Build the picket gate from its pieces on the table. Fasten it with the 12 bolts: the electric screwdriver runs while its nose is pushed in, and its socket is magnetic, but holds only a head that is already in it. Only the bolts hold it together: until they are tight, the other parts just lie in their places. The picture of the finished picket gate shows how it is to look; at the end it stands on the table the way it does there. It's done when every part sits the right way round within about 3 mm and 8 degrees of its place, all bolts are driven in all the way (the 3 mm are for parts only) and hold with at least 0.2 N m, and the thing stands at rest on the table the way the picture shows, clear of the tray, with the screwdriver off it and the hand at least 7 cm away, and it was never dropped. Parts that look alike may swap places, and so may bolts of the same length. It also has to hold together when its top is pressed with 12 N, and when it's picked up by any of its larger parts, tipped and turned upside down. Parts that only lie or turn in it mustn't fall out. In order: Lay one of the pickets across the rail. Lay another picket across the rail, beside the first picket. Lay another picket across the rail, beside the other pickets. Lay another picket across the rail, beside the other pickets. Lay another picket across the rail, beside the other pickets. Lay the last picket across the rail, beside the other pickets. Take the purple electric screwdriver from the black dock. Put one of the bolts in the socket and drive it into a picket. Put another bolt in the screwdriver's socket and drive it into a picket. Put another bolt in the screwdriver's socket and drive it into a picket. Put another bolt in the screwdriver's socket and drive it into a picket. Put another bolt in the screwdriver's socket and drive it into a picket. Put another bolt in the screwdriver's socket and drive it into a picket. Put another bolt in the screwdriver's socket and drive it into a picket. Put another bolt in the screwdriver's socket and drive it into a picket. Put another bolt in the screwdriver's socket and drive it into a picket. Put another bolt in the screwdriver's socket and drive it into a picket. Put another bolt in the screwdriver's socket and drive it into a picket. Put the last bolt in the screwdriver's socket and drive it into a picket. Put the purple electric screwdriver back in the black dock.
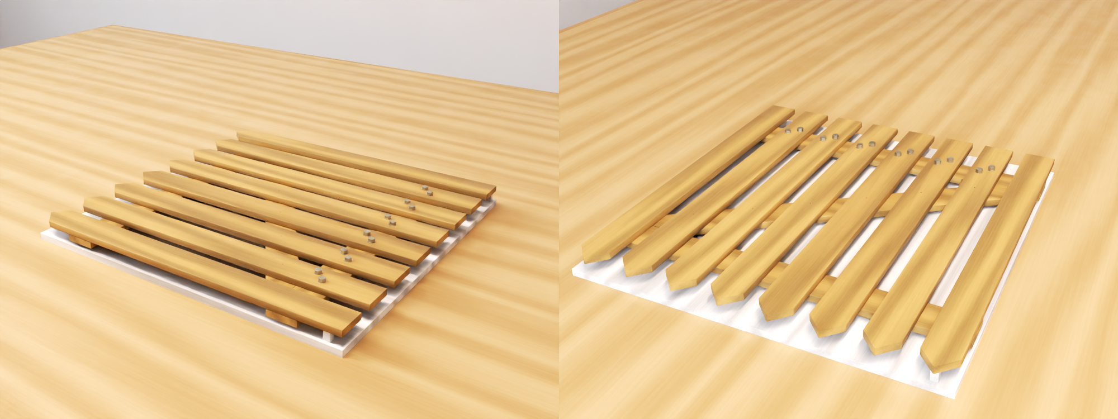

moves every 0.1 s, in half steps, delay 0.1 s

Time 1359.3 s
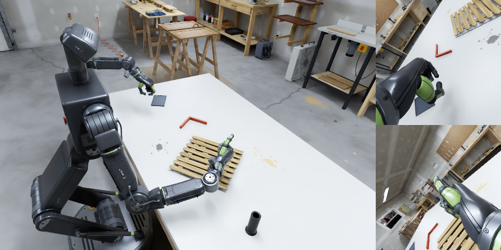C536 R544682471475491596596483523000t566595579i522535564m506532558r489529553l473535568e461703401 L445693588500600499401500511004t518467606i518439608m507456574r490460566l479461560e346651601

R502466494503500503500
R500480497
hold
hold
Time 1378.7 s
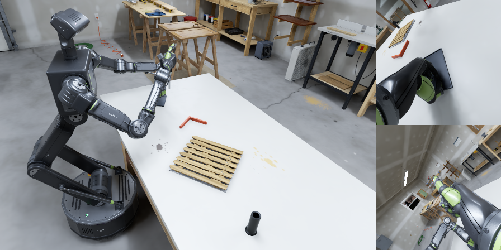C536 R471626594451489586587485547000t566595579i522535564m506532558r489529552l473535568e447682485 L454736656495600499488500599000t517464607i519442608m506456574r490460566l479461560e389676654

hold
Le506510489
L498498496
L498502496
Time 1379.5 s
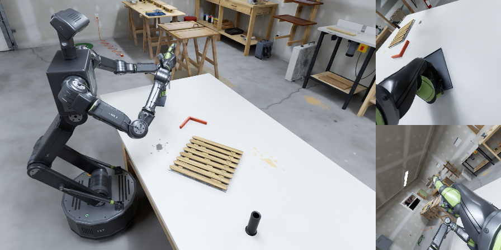C536 R471626593451489586587484547000t566595579i522535564m506532558r489529552l473535568e447682485 L454737656496600499488501599000t517464606i519442608m506456574r490460566l479461560e389678653

L497504500
Lt500497500i500503500
Li500499501
Lt500500499i500501500r500500499
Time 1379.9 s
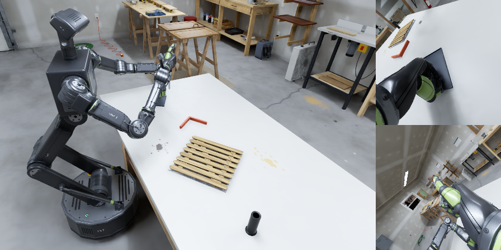C536 R471626594451489586587485547000t566595579i522535564m506532558r489529552l473535568e447682485 L454737656496600499488501599000t517460606i519446607m506457574r490460566l479461560e389678653

Lt501498498i501503498m500500498r500500498l500500498
L497504497t501496497i501506497m500500497r500500497
Lm500500497r500500497l501500497
Lt500497499i500504499m500500497r500500497e503512490
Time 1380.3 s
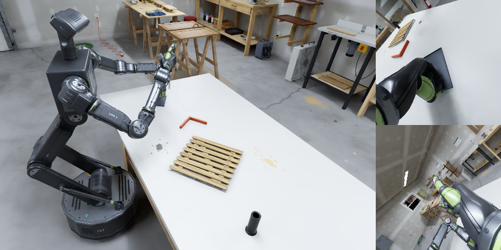C536 R471626594451489586587485547000t566595579i522535564m506532558r489529552l473535568e447682485 L454737656495600499488501599000t518460605i519447606m506456573r490460564l479461558e389678653

L496496499t500498499i500503499m500500497r500500497l501499497
L497490497m500500497r500500497
L498484499t500500499i500501500m500500497r500500497l500500498
L498480496t500501500r499499499l499499499
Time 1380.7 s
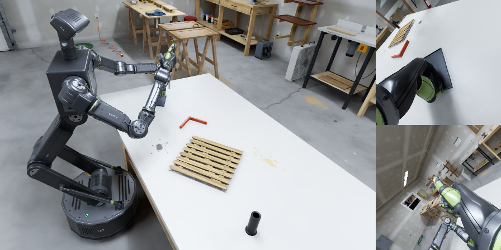C536 R471626594451489586587485547000t566595579i522535564m506532558r489529552l473535568e447682485 L453736656495600499488500599000t518461605i519447607m506456568r491460560l479460555e389679652

L497484497
L497492497t500499500m500500501r500499501l500500501
Lm500500502
Lr500500501
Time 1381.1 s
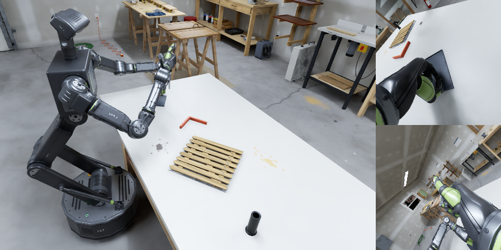C536 R471626594451489586587485547000t566595579i522535564m506532558r489529552l473535568e447682485 L453734656495600499488500599000t518461605i519448607m506456567r490459560l478460554e388679653

Ll500500501
Lr500500501
hold
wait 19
L498496496503500500500
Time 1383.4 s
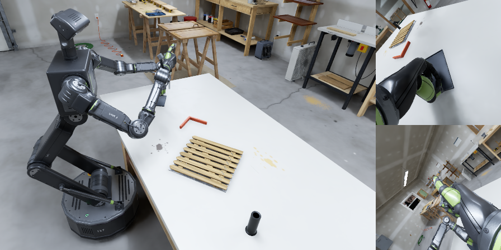C536 R471626594451489586587485547000t566595579i522535564m506532558r489529552l473535568e447682485 L453734656495600499488500599000t518461605i519447607m506456569r490459561l478460555e389679653

L499496494505498497500
L499494492506494492500
L500488487511488486500
L500484482517482483500
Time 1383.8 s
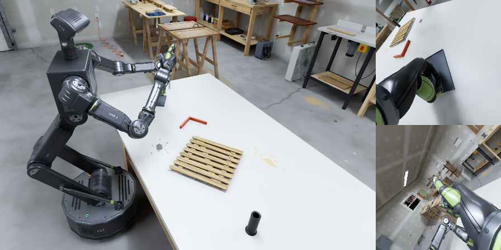C536 R471626594451489586587485547000t566595579i522535564m506532558r489529552l473535568e447682485 L454734655499600503485497599000t518461605i519447607m506456569r490459561l478460556e386680654

L499482479518480478500
R497496497 L499482479517478476500
L501484480519478474500
L502484478519480474500
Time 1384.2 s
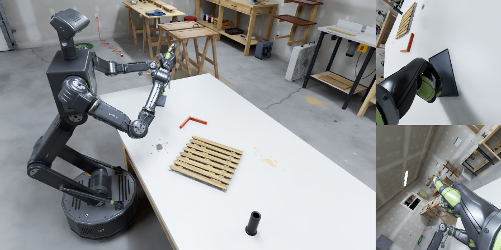C536 R471626594451489586587485547000t566595579i522535564m506532558r489529552l473535568e447682485 L455731652513597518469487594000t518461605i519447607m506456569r490459561l478460556e372683657

R498498499 L502484476516480474500
L502482476514480473500
L502482476514480470500
L502484476513482469500
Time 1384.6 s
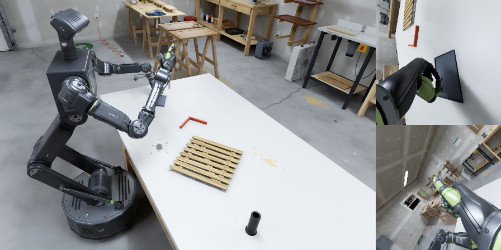C536 R471626594451489586587485547000t566595579i522535564m506532558r489529552l473535568e447682486 L456727647530589535450484585000t518461605i519447607m506456569r490459561l478460556e358685658

L503484474511484468500
L504482473511484468500
L506480471507486467500
L506480471505488465500
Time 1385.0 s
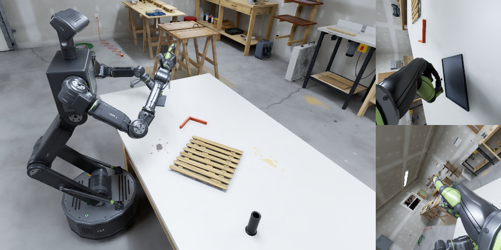C536 R471626594451489586587485547000t566595579i522535564m506532558r489529552l473535568e447682486 L458723642545577545437492577000t518461605i519447607m506456569r490459561l478460556e350689654

L504480470502490466500
L505478468498492465500
R496496499 L507476467494496464500
L506476464489500466500
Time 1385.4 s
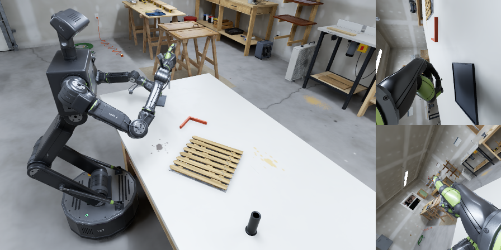C536 R471626594451489586587485547000t566595579i522535564m506532558r489529552l473535568e447682486 L460718636561564547433510573000t518461605i519447607m506456569r490459561l478460556e342697645

L508476465483506470500
R498498499 L509476466478510474500
L508478468472514480500
L508480471470516486500
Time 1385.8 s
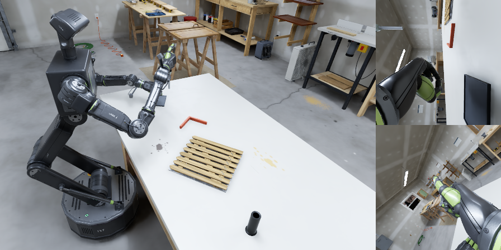C536 R471626594451489586587485547000t566595579i522535564m506532558r489529552l473535568e447682486 L463713628575558533442534574000t518461605i519447607m506456569r490459561l478460556e340697645

L510480472469516490500
L509482474467516493500
L507482472466516498500
L508484478466514501500
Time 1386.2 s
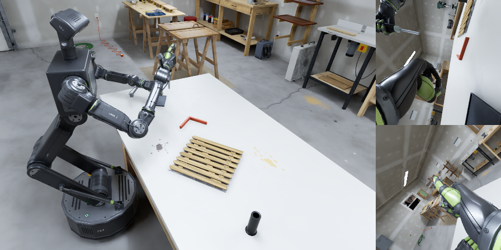C536 R471626594451489586587485547000t566595579i522535564m506532558r489529552l473535568e447682486 L465710623580558512451552570000t518461605i519447607m506456569r490459561l478460556e343688654

L508486481465512502500
L507486482466512503500
L504488480465512505500
R497496497 L503490477465512508500
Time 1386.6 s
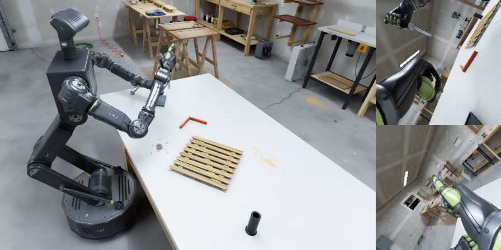C536 R471626594451489586587485547000t566595579i522535564m506532558r489529552l473535568e447682486 L468707618579560487456570556000t518460605i519448607m506456569r490459561l478460556e355669667

L505490478465512508500
L506490477465512508500
L508492478464510509500
L508492478464506509500
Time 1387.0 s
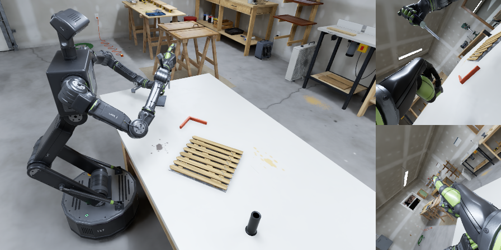C536 R471626594451489586587485547000t566595579i522535564m506532558r489529552l473535568e447682486 L469706613574558468456579542000t518460605i519448607m506456569r490459561l478460556e359667668

L506492479464504509500
R497496497 L506492479464504509500
L508492481466504511500
L508494478466502511500
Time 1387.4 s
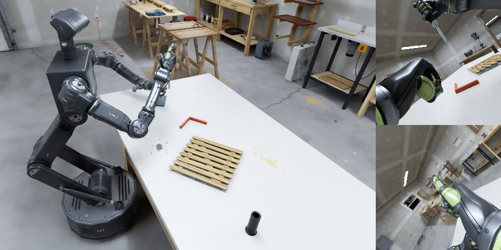C536 R471626594451489586587485547000t566595579i522535564m506532558r489529552l473535568e447682486 L471704609569552450452585521000t518460605i519448607m506456569r490459561l478460556e364669666

L506494479466500511500
L506494479464500512500
R497496497 L506494479463498511500
L506498477464496509500
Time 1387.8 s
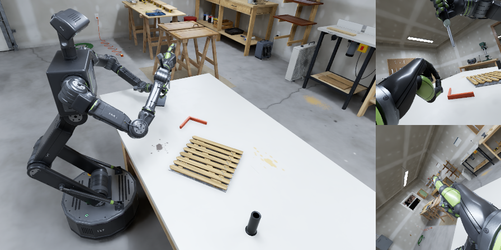C536 R471626594451489586587485547000t566595579i522535564m506532558r489529552l473535568e447682486 L472703605565542437444583499000t518460605i519448607m506456569r490459561l478460556e367673664

L505498478465496508500
L506496479465496508500
L508498478466494511500
L506498477466492511500
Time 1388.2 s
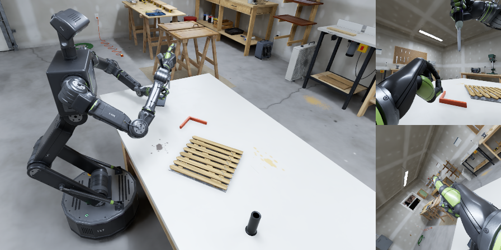C536 R471626594451489586587485547000t566595579i522535564m506532558r489529552l473535568e447682486 L474703600565529429440576476000t518460605i519448607m506456569r490459561l478460556e368679660

L503498477465490508500
L503498477465490508500e505532475
R498498499 L505498475465490508500
L506496477465488508500
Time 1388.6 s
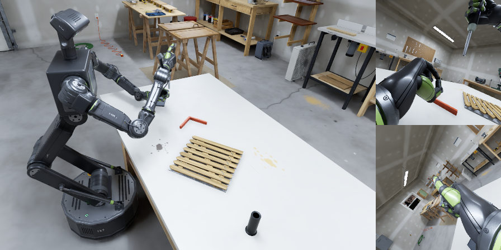C536 R471626594451489586587485547000t566595579i522535564m506532558r489529552l473535568e447682486 L476702596568514428437562453000t518460605i519448607m506456569r490459561l478460556e369686655

L505498475467486506500
R497496497 L505498475467486506500
L505498475467484506500
L505498475468484505500
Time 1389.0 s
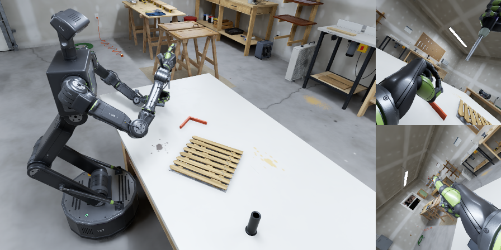C536 R471626595451489586587485547000t566595579i522535564m506532558r489529552l473535568e447682486 L478702591575499433440544433000t518460605i519448607m506456569r490459561l478460556e369694648

R498496499 L504498473466484503500
L504498473466482503500
L503500474469480503500
L503498474469480503500
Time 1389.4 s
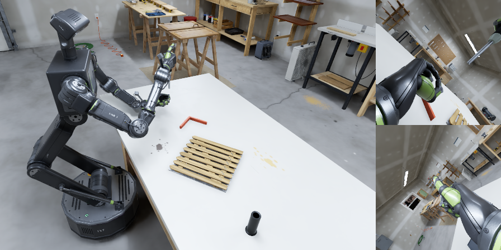C536 R471626595451489586587485547000t566595579i522535564m506532558r489529552l473535568e447682487 L479701586584485447451521416000t518460605i519448607m506456569r490459561l478460556e369705634

R496498499 L503496474470482502500e511526442
L503496477473482501500
L504496483479486501500
L502498488486492501500
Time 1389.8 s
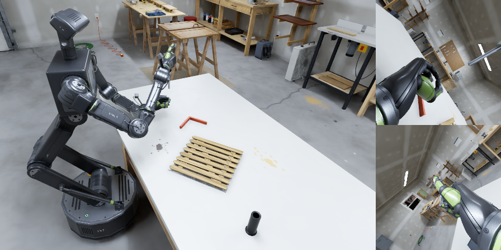C536 R471626595451489586587484547000t566595579i522535564m506532558r489529552l473535568e447682487 L481701582590477462462503408000t518460605i519448607m506456569r490459561l478460556e371710622

L499498494492496501500
hold
hold
hold
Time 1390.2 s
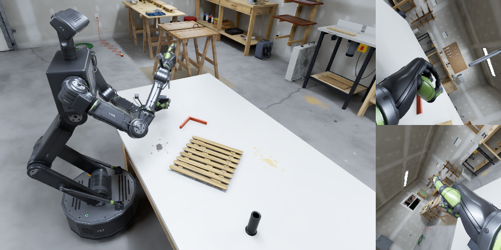C536 R471626595451489586587485547000t566595579i522535564m506532558r489529552l473535568e447682487 L481701581590476465463500407000t518460605i519448607m506456569r490459561l478460556e371711620

hold
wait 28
R500502500498502499500
R500512500498508499500
R502528501498518499500
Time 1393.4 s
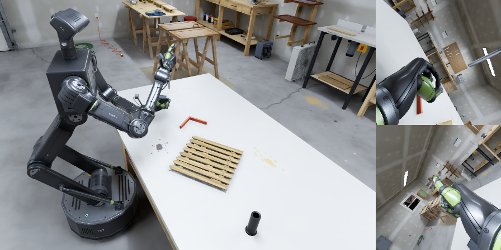C536 R471627595452489587587484546000t566595579i522535564m506532558r489529552l473535568e446682487 L481701581590476464463500407000t518460605i519448607m506456569r490459561l478460556e371711620

R506544502500526500500
R509552505500532500500
R510554503500534500500
R507546504498530499500
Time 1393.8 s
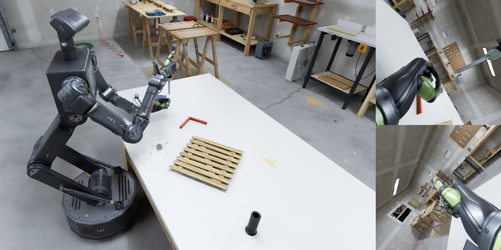C536 R474639596473489596596485525000t566595579i522535563m506532558r489529552l473535568e435696491 L481701581590476465463500407000t518460605i519448607m506456569r490459561l478460556e371711620

R506534502498522499500
R503518500500512500500
R500508500
R498502499
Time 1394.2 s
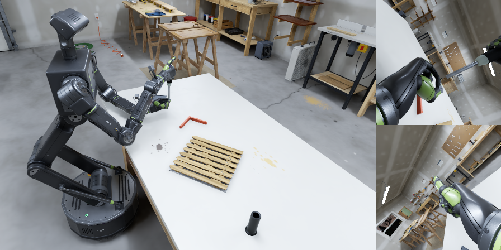C536 R476644596483489598598485515000t566595579i522535563m506532558r489529552l473535568e427701496 L481701581590476465463500407000t518460605i519448607m506456569r490459561l478460556e371711620

R498500499
R498500499
R498500499
R496500499
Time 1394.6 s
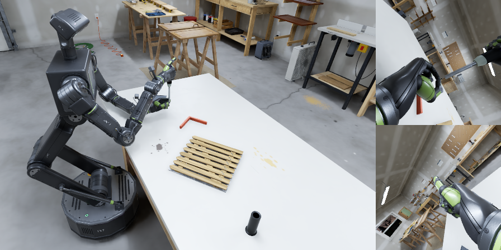C536 R476645597483489598598485515000t566595579i522535563m506532558r489529552l473535568e427702496 L481701581590476465463500407000t518460605i519448607m506456569r490459561l478460556e371711620

hold
hold
R498496499
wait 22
R498500499
R498504499
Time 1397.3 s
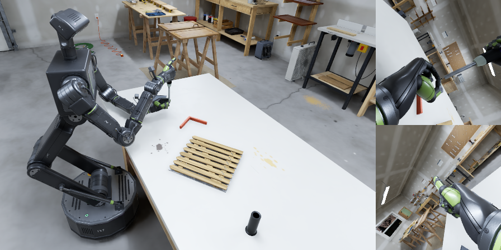C536 R476645597483489598598485515000t566595579i522535563m506532558r489529552l473535568e427702496 L481701581590476465463500407000t518460605i519448607m506456569r490459561l478460556e371711620

R498506499
hold
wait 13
R497500497
R496506499
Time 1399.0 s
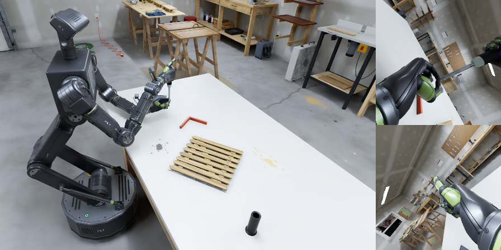C536 R476646597483489598598485515000t566595579i522535563m506532558r489529552l473535568e426702495 L481701581590476465463500407000t518460605i519448607m506456569r490459561l478460556e371711620

R497508500
R498504499
R498500499
hold
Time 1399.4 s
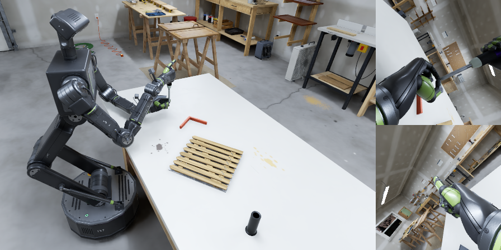C536 R476648597483489598598485515000t566595579i522535563m506532558r489529552l473535568e426703494 L481701581590476465463500407000t518461605i519447607m506456569r490459561l478460556e371711620

hold
R498494499
R497490497
R497486497
